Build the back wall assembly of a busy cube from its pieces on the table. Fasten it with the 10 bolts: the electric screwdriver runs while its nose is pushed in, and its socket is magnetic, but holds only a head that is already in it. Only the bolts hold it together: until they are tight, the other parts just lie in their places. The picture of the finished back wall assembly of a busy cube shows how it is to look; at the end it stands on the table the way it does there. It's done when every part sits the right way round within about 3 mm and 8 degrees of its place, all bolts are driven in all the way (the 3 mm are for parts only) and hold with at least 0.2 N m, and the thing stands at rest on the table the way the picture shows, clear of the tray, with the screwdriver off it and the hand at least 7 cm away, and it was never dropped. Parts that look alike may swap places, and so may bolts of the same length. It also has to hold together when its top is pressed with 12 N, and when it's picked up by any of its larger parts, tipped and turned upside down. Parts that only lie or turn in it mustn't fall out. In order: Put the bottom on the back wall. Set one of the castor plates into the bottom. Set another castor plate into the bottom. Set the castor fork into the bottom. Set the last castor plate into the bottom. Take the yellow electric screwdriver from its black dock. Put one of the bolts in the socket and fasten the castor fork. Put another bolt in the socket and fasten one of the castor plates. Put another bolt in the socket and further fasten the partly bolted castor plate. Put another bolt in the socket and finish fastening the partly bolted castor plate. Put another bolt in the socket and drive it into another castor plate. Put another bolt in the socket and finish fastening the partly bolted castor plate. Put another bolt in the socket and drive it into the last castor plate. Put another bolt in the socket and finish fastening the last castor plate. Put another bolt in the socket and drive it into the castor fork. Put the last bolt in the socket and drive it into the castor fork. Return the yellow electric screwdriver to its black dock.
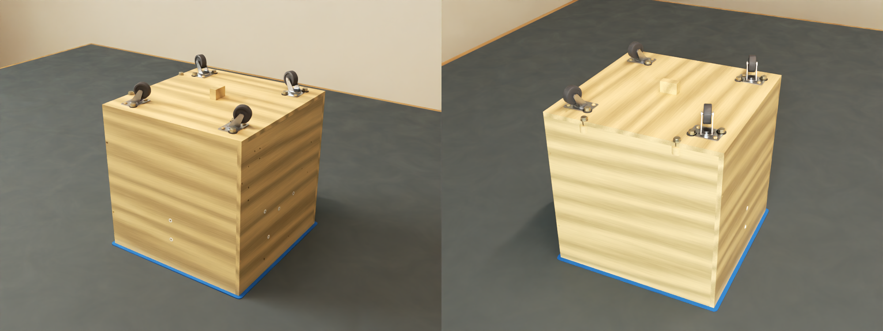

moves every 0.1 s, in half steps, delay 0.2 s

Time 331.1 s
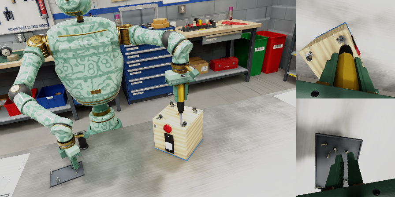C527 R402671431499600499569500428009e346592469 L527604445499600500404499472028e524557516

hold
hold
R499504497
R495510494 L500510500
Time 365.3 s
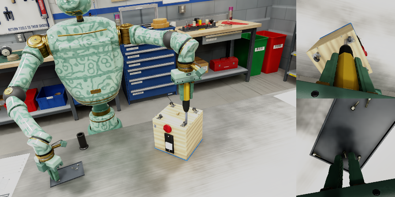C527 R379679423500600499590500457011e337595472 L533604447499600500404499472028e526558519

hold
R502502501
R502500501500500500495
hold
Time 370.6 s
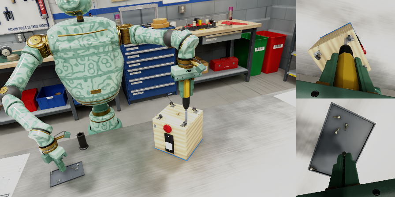C527 R391669428517599500583486446001e332594472 L533599447498600499404498472028e526556519

R594450542517526459500 L422466535
R595452544519526460500 L409472545
R595454544519526460500 L402478547
R595456544519524460500 L399484548
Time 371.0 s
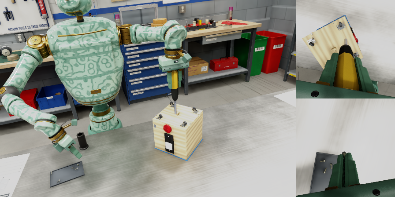C527 R411659437544590504564471429001e329594473 L520591453499600499404499472028e529552523

R594458542520522462500 L406490548
R596462542522520463500 L417492544
R596464542524518461500 L437494535
R594464542525518460500 L460496521
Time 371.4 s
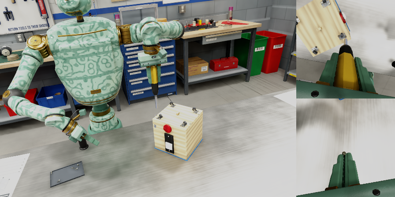C527 R432649446568573506542468415001e332600476 L500589464499600499404499472028e531548526

R594464542526516462500 L480498511
R595462544528514463500
R594458542528514463500
R590456540528512463500
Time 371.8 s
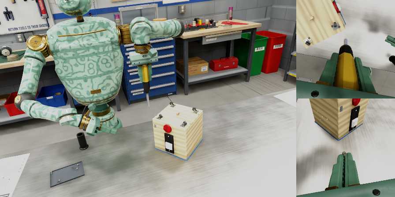C527 R453641454587549508523477405001e340608481 L492588467499600500404499472028e531546526

R586456539528508465500
R588458540527508466500e574524539
R582460538520506475500
R571466534514504483500
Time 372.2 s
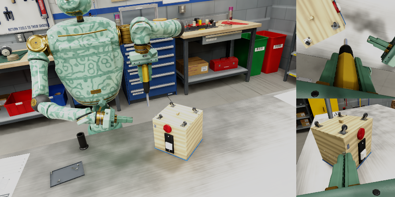C527 R473631463597522509511493401001e354616489 L492588467499600500404499472028e531546526

R551476526
R531484516
R514492509500500500500
hold
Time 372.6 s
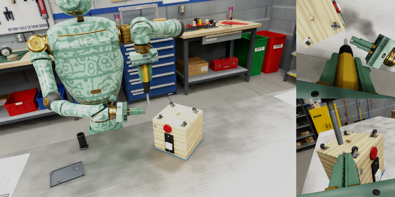C527 R486625469599511508508501400001e366617494 L493588467499600500404499472028e531546526

R499500502
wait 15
L494496500
L488498498
L486500498
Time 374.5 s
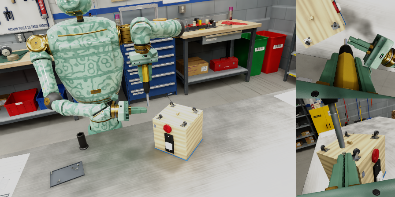C527 R487625469599511508508501400001e368617494 L493588467499600500404499472028e531546526

L486500498
L492502500
L496504501
L497506501
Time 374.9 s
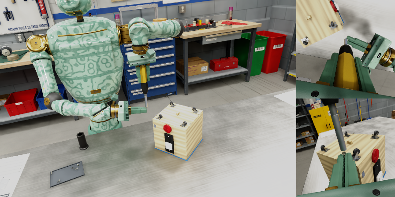C527 R487625469599511508508501400001e368617494 L490589467499600500404499472028e530546525

L499508502
L499510502
L499510502
L501508503
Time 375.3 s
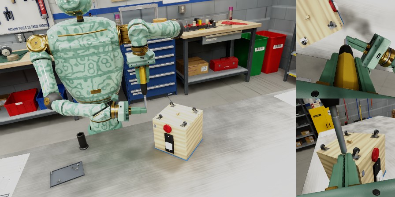C527 R487625469599512509508501400001e368617494 L490590467499600500404499472028e530546525

hold
L501506503
L497504503
L497504501
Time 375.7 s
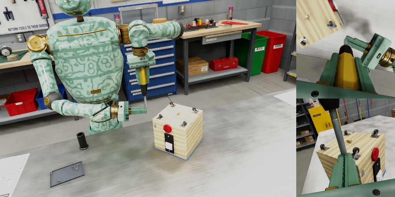C527 R488625469599512508508501400001e368617494 L490591467498600500404498472028e530547525

L498504499
R499494502 L500502500
L500500500
L499496502
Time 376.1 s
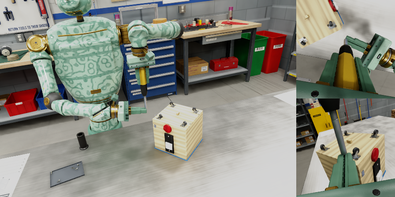C527 R487625469599512508508501400001e368617494 L489591467499600500404499471028e530547525

L499494502
L499496502
hold
hold
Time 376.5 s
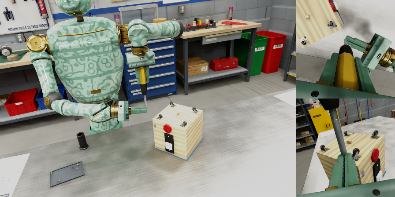C527 R487625469599511508508501400001e368617494 L489590467499600500404499472028e530546525

hold
hold
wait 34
R499498502500500500515
R499498502500500500508
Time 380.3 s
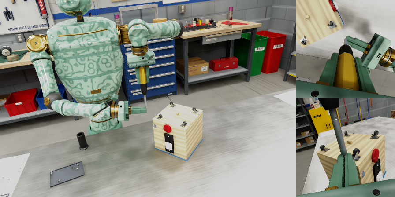C527 R487625469599511508508501400001e368617494 L490590467499600500404499472028e530546525

hold
hold
hold
hold
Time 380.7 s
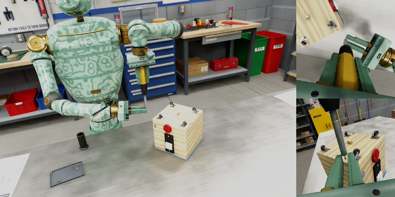C527 R488624469599511508508501400010e368617494 L490590467499600500404499472028e530546525

hold
R494500500
R485500500
R470502497497498503500 L502494501
R454506492491498508500 L506492500
R437514481482496517500 L523494499
R423528472475494528500 L544498499
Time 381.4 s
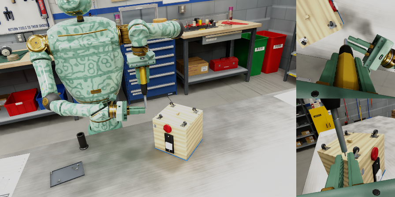C527 R484625469599512509509500400009e364617493 L490590467499600500404499472028e530546525

R415538463469492534500 L561506498
R412542458465488539500 L568512498
R408542453466486544500 L559520499
R406538452466484544500 L539526502
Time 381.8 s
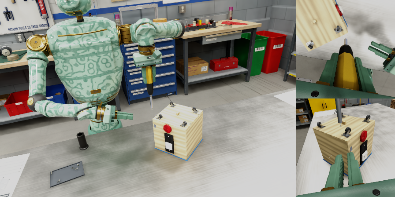C527 R469631463594532508514485402009e350612485 L498590466498600500404499472028e532547528

R405538456468480542500 L520524502
R404542458470478543500 L508518502
R402542457469474545500 L499510502
R401540455471472546500
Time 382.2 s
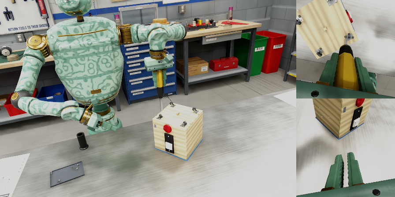C527 R449640454579561507532468411009e339602476 L508596466499600500404499472028e534551532

R403538455476472545500
R403542455478472545500e494462479
R405544456480470544500
R405546456482468545500
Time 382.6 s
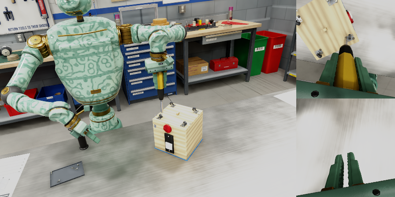C527 R427649444554584504559466427009e334594472 L508597466499600500404499472028e535552532

R404548458486466546500
R404550458488468545500
R410548458492472539500
R419544463493478529500
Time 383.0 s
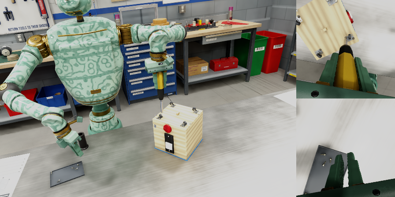C527 R407659435523597501583481447009e334589469 L508597466499600500404499472028e535552532

R437536472497486518500
R457526483
R480512492499498504500
R492504498
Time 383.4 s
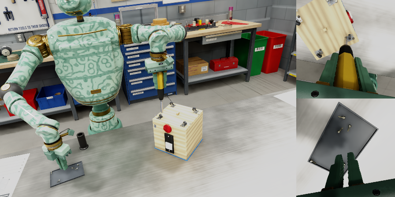C527 R389669427501600499592499462009e337590469 L508597466499600500404499472028e535552532

hold
hold
hold
hold
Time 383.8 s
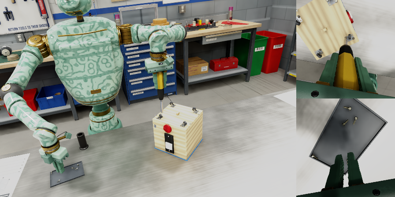C527 R386671426500600499593500463009e337590469 L508597466499600500404499472028e535552532

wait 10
L500498500
L500502500
L497504501
L497506501e500514500
L497508501
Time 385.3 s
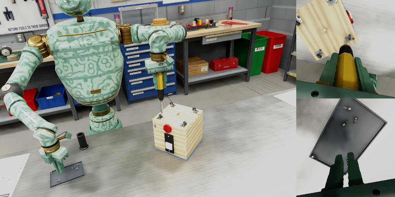C527 R387671426500600499593500463009e337590469 L508598466499600500404499472028e535552532

L500510500
L500508500
L499506502
L499506502
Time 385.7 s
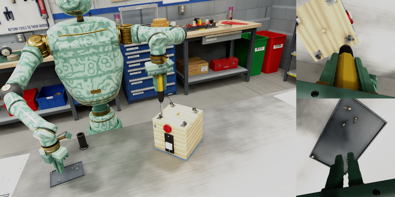C527 R387671426500600499593500463009e337590469 L508600465499600500404499472028e534555531

L499506502
L499506502
L499504502
L499498502
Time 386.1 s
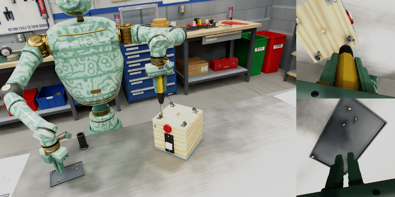C527 R387671426500600499593500463009e337590469 L508602466499600500404499472028e534556532

hold
L500498500
hold
hold
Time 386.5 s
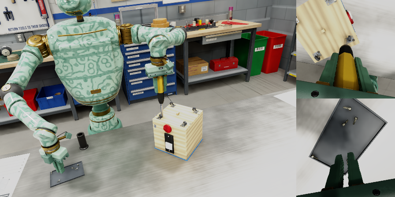C527 R387671426500600499593500463009e337590469 L508602466499600500404499472028e535556532

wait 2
L499504502
L499508502
L501512503
L504512501
L501508503
